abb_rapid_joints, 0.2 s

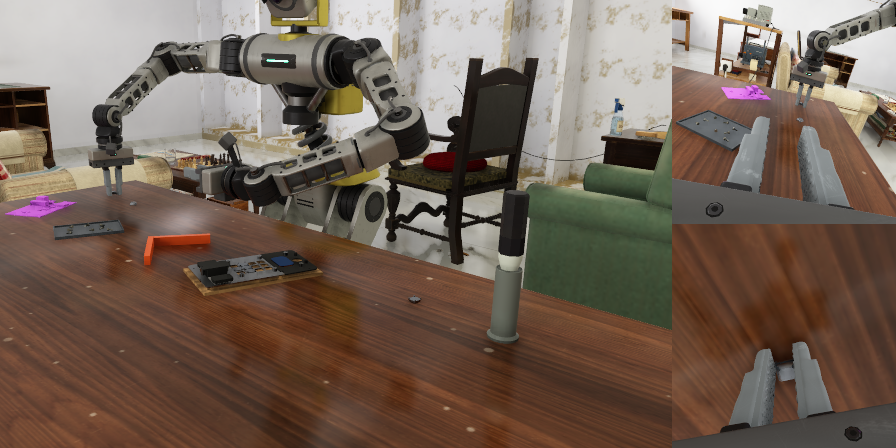R joints 97 92 -128 105 -99 60 -59, 301 -470 779, 0 1 -100, 97 -26 0, 16. L joints 54 52 -85 98 -5 44 -119, 399 45 923, 0 -100 0, -100 0 0, 25. Torso joints 392. Base. Camera 1199 1130 1194, -73 -63 -28, -66 75 2
T_ROB_R: MoveAbsJ [97.2,91.7,-128.3,105.2,-99.1,60.4,-59.3], vmax, fine, tool0;
T_ROB_R: g_MoveTo 16.1;
T_ROB_L: MoveAbsJ [54.0,52.0,-85.1,97.8,-4.6,44.5,-119.1], vmax, fine, tool0;
T_ROB_L: g_MoveTo 24.6;
Set_torso [392.2];
Set_base [0.0,0.0,0.0];

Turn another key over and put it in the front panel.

T_ROB_R: MoveAbsJ [98.7,93.3,-125.4,107.0,-97.2,64.9,-60.7], vmax, fine, tool0;
T_ROB_R: g_MoveTo 10.7;
Set_base [-0.1,0.0,0.0];
